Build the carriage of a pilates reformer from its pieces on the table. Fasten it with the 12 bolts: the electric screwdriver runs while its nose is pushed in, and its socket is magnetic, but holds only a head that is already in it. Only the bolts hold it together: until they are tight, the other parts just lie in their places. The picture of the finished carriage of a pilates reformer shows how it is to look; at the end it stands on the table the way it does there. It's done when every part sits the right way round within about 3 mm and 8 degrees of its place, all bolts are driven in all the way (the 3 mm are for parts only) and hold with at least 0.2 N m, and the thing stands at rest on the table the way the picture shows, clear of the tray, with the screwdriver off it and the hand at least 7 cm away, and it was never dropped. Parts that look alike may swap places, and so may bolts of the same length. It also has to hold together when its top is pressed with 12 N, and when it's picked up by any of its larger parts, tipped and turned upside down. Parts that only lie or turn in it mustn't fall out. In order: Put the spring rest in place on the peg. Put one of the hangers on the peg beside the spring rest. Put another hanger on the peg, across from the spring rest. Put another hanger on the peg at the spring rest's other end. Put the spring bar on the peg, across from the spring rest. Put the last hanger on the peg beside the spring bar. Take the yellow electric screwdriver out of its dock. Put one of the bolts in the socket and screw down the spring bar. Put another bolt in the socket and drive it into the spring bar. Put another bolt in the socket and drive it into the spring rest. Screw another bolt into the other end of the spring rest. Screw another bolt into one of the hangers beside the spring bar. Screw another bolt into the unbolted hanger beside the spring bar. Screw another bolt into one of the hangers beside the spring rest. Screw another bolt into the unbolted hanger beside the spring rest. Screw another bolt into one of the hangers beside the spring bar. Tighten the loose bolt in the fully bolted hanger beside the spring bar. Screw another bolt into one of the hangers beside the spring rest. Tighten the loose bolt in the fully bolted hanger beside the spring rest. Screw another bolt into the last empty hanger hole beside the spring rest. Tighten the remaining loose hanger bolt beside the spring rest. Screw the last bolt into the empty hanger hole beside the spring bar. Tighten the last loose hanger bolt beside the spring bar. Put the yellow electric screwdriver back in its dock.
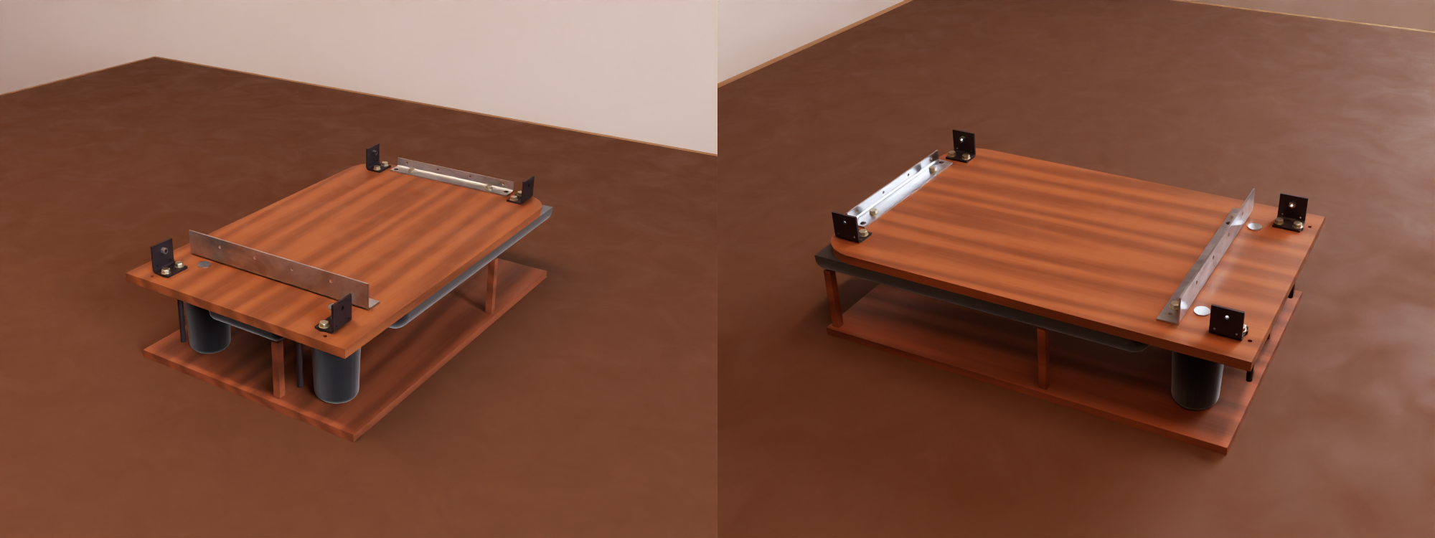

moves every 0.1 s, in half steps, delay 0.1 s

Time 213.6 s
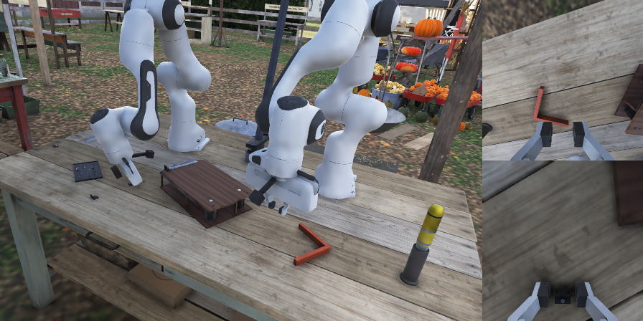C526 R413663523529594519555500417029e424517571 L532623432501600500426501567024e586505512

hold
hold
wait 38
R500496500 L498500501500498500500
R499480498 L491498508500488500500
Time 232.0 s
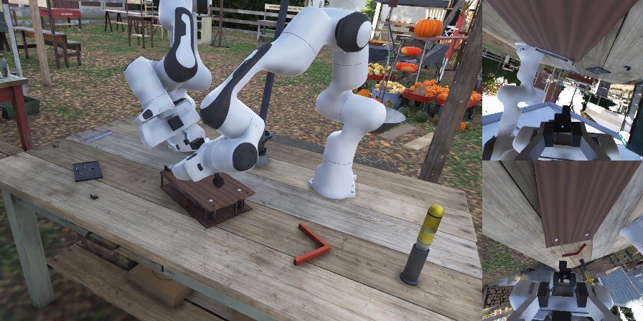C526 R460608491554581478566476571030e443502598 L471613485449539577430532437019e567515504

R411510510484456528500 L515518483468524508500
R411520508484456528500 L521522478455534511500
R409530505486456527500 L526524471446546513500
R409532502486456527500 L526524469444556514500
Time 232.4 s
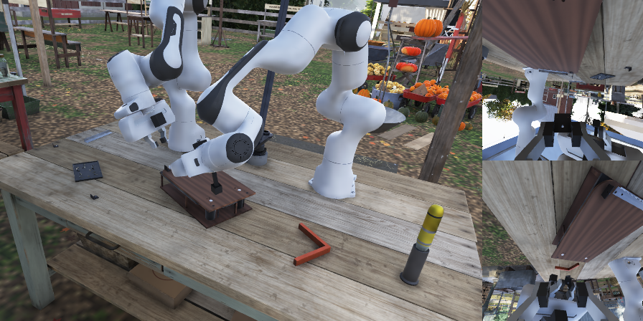C526 R439611493542589483538499593030e440502598 L475618480463558573414508450019e567514505

R408536500487456526500 L525528470448566512500
R409536499489456524500 L524528473452570508500
R409540499492456525500 L524528473458574506500
R410542500493456523500 L526526471464576503500
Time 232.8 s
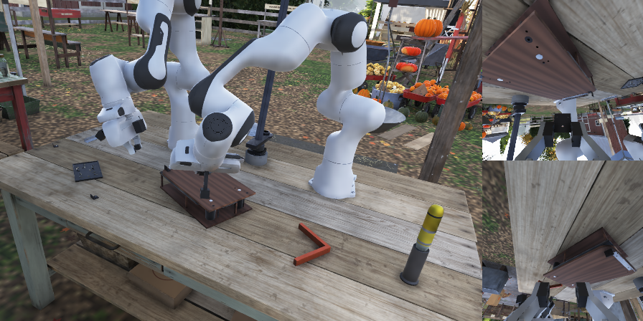C526 R422618493532594487508511599030e436503593 L480622475488577562401491492019e565515505

R412548499495456522500 L524528473470576498500
R413554498495456522500 L521526475478572495500
R418558500498454523500 L516524479487568493500
R419560501498454523500 L515524483492562491500
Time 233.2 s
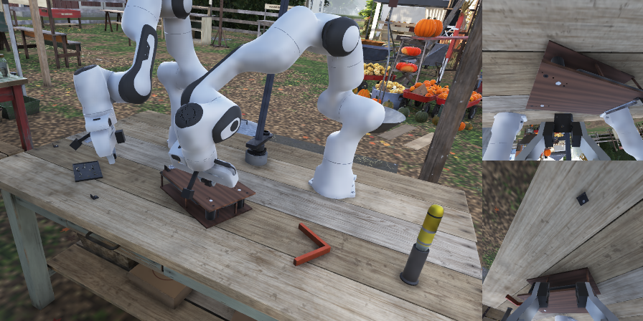C526 R401630493518598493468512594030e427509583 L485628468521588543414496551019e559520505

R423564500499452521500 L510526490495554491500
R429568498501452520500 L508528494498544491500
R442568501502454519500 L505534496499528493500
R456568502501458517500 L501540502
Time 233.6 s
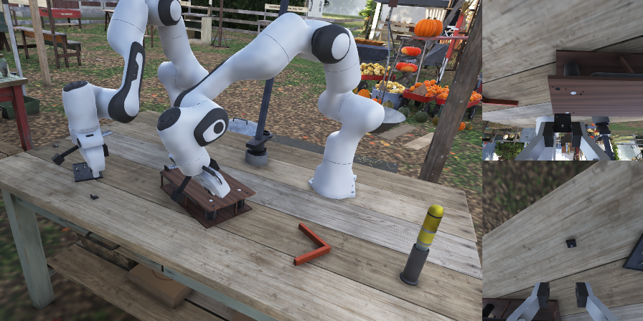C526 R387642493507600498439506579030e421514576 L487633467537587532434501575019e555523504

R473558501502472512500e488532463 L500540503
R490548500501486507500 L500532500
R500526497499494506500 L500520500
R502512499
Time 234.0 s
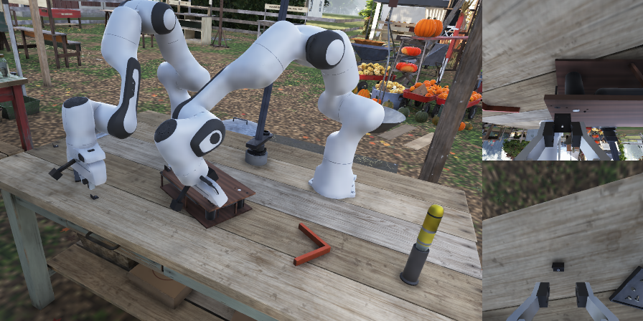C526 R382653493500600500425500566030e417521569 L487641467539586532435501576019e551527502

hold
hold
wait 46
L499504498
L499510498500498500500
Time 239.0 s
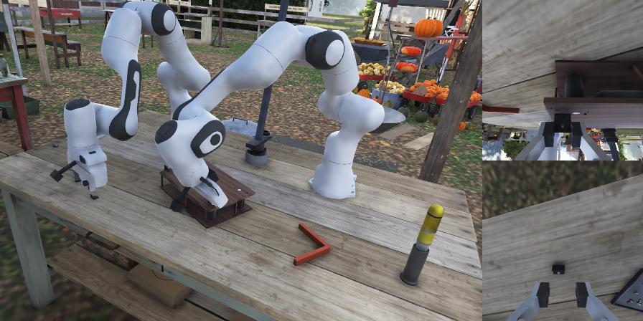C526 R382654493499600500425500566030e417522568 L487641467539586532435501576019e551527502

L500510497
L502506499
L500502500
L500502500500500500515
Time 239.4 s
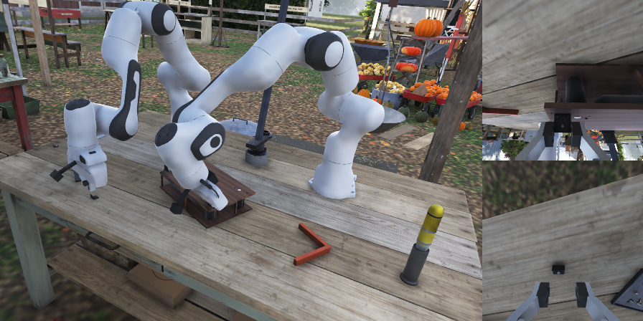C526 R382654493499600500425500566030e417522568 L487642466539586532435501576019e551528501

L500502500500500500506
hold
hold
hold
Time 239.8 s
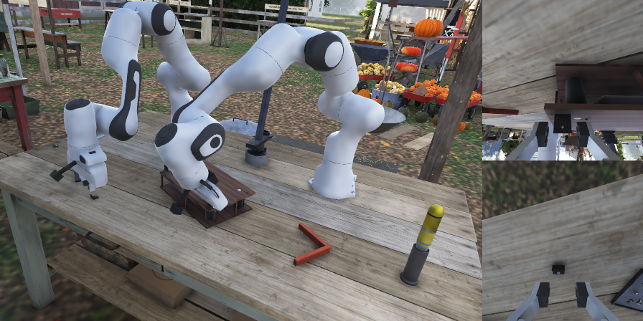C526 R382654493499600500425500566030e417522568 L487643466539586532435501576026e551528501

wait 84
R503508497
R505520493500502500500
R507530492
R505532496
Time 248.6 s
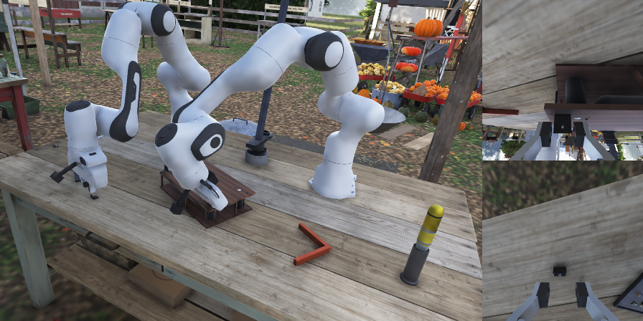C526 R383656492499600499425500567030e417524566 L487643466539586532435501576025e551528501

R503528497
R502524499
R500516500
R501512502
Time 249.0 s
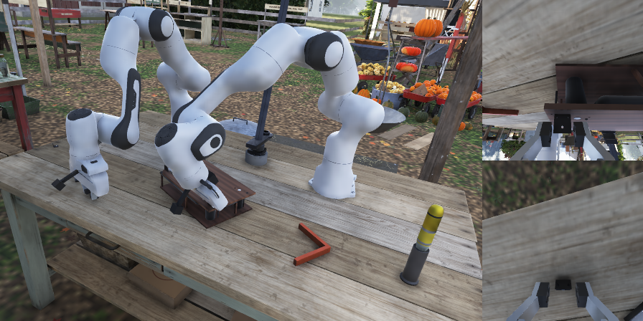C526 R384661491499600500425500567030e416526563 L487643466539586532435501576025e551528501

R500508500
R500506500
hold
hold
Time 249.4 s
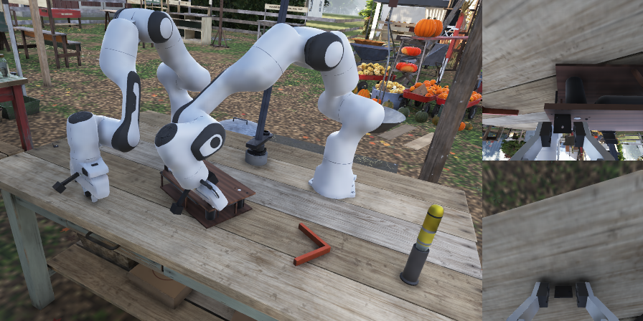C526 R384663492499600500425500567030e415528562 L487643466539586532435501576025e551528501

R500500500500500500470
hold
hold
hold
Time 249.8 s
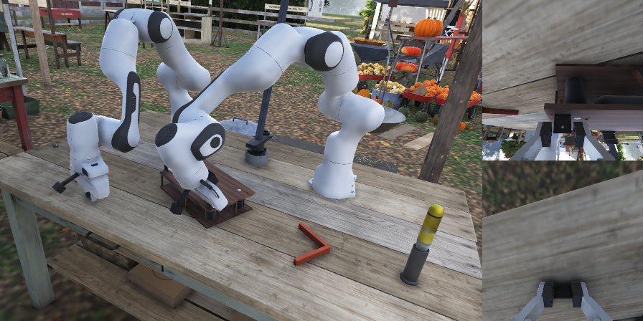C526 R384663492499600500425500567019e415528562 L487643466539586532435501576025e551528501

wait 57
R500486500 L496492498
R501468502500502500500 L492484496
R504452502500518500500 L487472490500498503500
R511446504500538497500 L486466489500494503500
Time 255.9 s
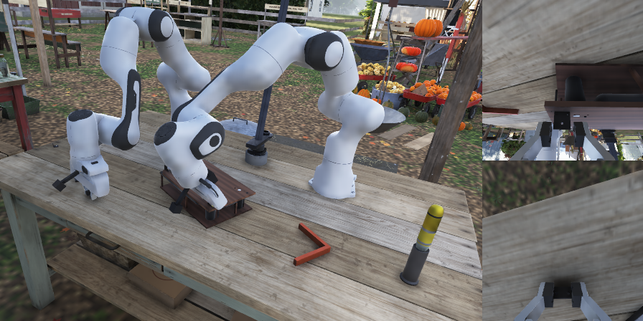C526 R384660492499600499426500567019e416526564 L486641466539587532435501576025e551528501

R524442501500554497500 L486462489501478504500
R536442499500564497500 L489464496503460507505
R548446499500566497500 L493466498505448509500
R553446498499564496500 L494466502506444508500
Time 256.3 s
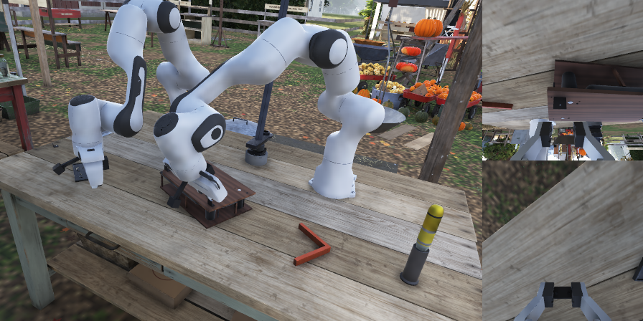C526 R388649492501600499455501589019e422518570 L483634464530588538424499565025e554526501

R560446501499560493500 L497466505509444505500
R562448501501558492500 L498466504512444506500
R567448503501556489500 L499466506517446505500
R572448501500554487500 L498466507521446501500
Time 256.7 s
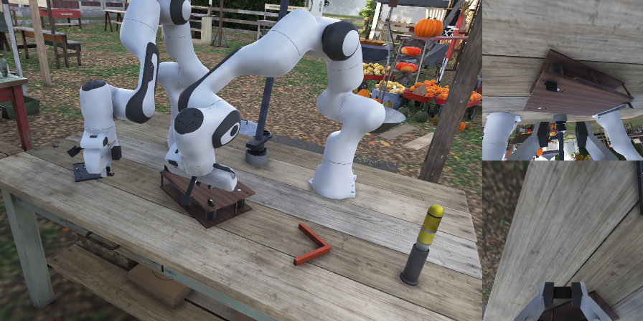C526 R400637492504600497501503600019e430511577 L482627465508586551404492528030e560520502

R574448496499552486500 L498466510524446498503
R577452497502550483500 L499468508527448499500
R578452498502546480500 L500468510529450497496
R582454500501542479500 L500468510533452496500
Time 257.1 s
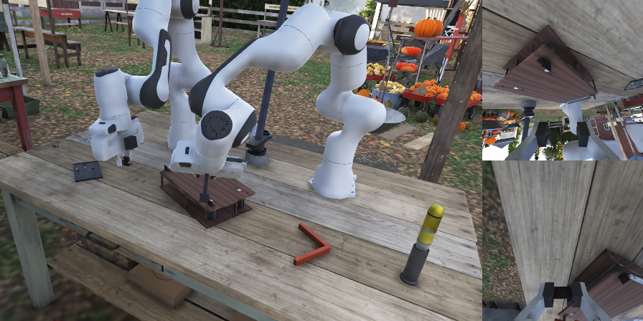C526 R416627492512599494540501592019e435506586 L482620467485577563401491488033e566516503

R590456500498538476500 L499468511536456494500
R591458498499536473500 L499470511541458493500
R594462496499532470500 L496472514544460490500
R596466494498526468500 L494476515545462489500
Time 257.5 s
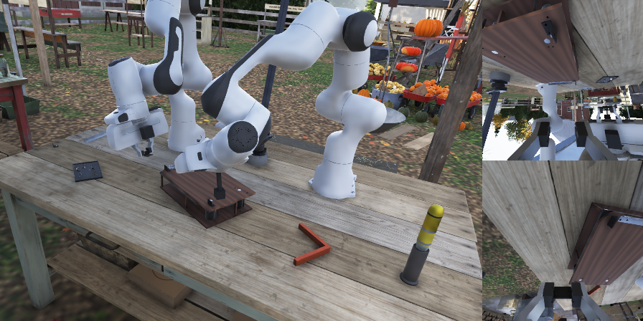C526 R435617493526596488565492575019e440503594 L482613469465561572411503454029e570514503

R599474492495520465500 L491480518546466491500e500502497
R601482488494516464500 L489488522545470492500
R592494487491510464500 L485500525532480495500
R581508489488506466500 L480508529517492496500
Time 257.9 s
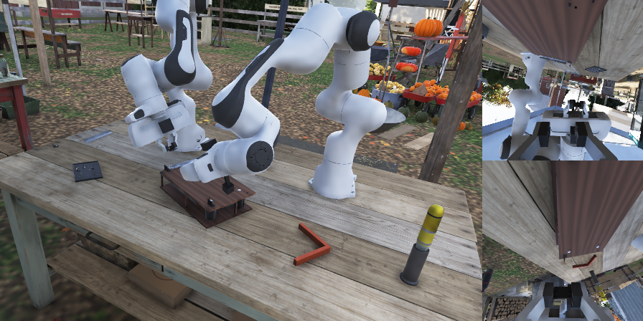C526 R455612491546586480573476564019e443502598 L480609473449539577427527438029e571514502

R555520489491504476500 L481510528
R535526490496500488500 L488510520
R518518493 L495506509
L498502504
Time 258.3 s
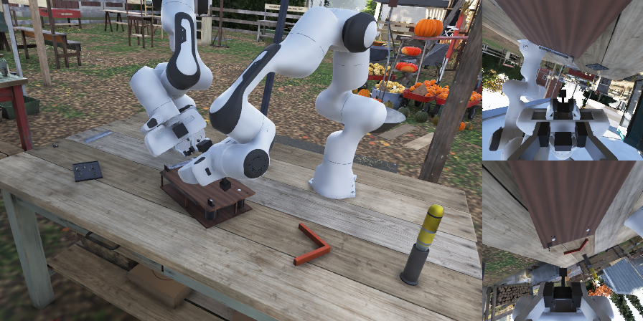C526 R468614489559576474570467563019e444503593 L476611478447534578430534437029e569515502

R499500498
hold
hold
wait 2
L500500500500498500500
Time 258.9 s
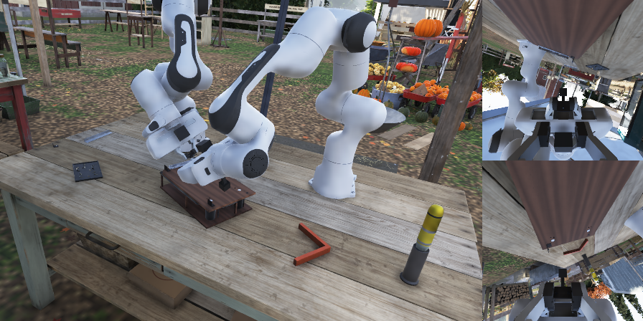C526 R469616489560576474570467564019e444504592 L476611479447534578430533437029e569515502

hold
hold
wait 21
L495502504
L490504510498498501500
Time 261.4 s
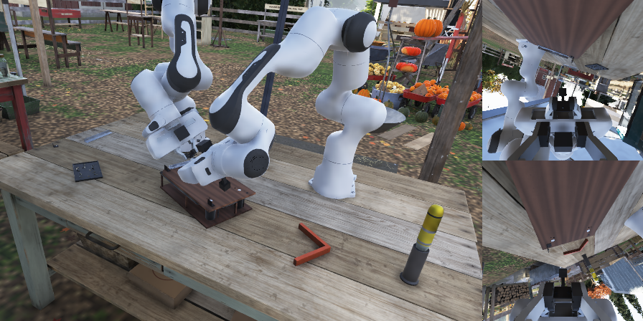C526 R469616489560576474570467564019e444504592 L476611479447534577430533437029e569515502

L485506520
L485508523
L486508521
L490508516
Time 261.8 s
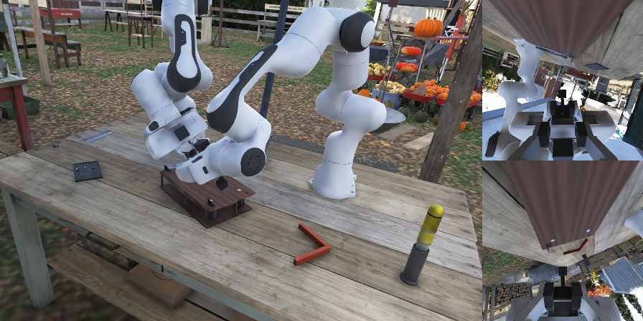C526 R469616489560576474570467564019e444504592 L473612483446535577430532436029e568515503

L492506512
L492506509
L495504507
hold
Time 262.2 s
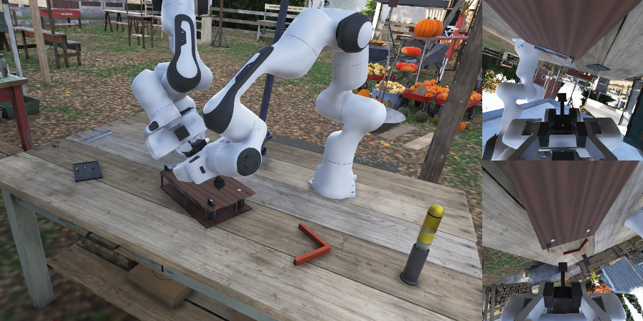C526 R469616489560576474570467564019e444504592 L471614485446535577430532436029e567515504

L500500500
L500500500500500500471
hold
L500500500
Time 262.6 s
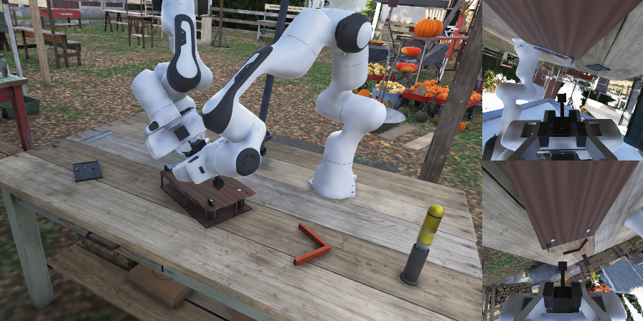C526 R469616489560576474570467564019e444504592 L471614485446535576430532436027e567515504

hold
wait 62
R500500500500500500514
R500500500500500500511
hold
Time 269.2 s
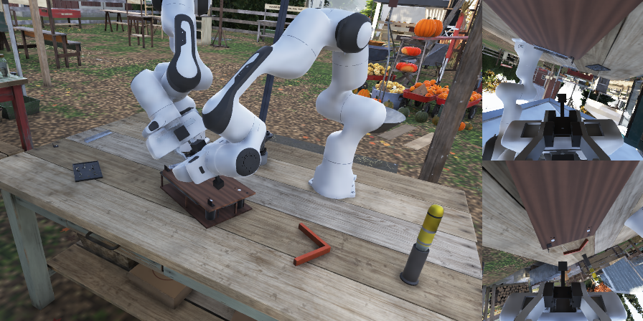C526 R469616489560576473570467563020e444504592 L471614485446535577430532436019e567515504

hold
R497494503
R488486504
R475472510501500502500
